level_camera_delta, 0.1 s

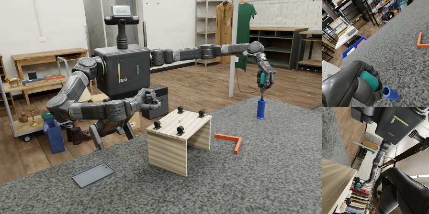R -14 357 981, 96 19 21, -18 -18 97, 0, tips 17 39 107, 19 51 108, 6 45 63, -10 43 56, -22 42 51. L 552 406 1334, -9 99 -5, -42 1 91, 28, tips 15 -21 124, 24 -62 125, 6 -66 125, -10 -43 56, -22 -42 51. Base. Camera 600, -2 35 94, 100 4 0

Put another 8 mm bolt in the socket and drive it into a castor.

R500500500500500500500t502515490i503486490m500500500r500500500l500500500 L500523501500500500485t500475492i499507498m499516492r500500500l501500500 B500500500
